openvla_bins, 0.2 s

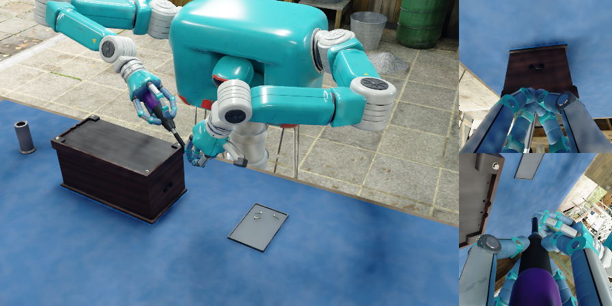R -154 -84 1164, 57 79 -22, 26 -43 -86, 22, tips 0 -18 122, 18 0 122, 0 18 122, -18 0 122. L -78 14 1129, -41 53 74, 5 83 -56, 0, tips 0 6 124, 6 0 125, 0 -4 125, -6 0 125. Base. Camera 837, 0 -83 -56

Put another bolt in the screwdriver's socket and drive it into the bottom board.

128 128 127 125 124 129 15 128 128 128 128 128 128 128 128 128 128 128 128 128 128 128 128 128 128 1 128 128 128 128 128 128 128 128 128 128 128 128 128 128 128
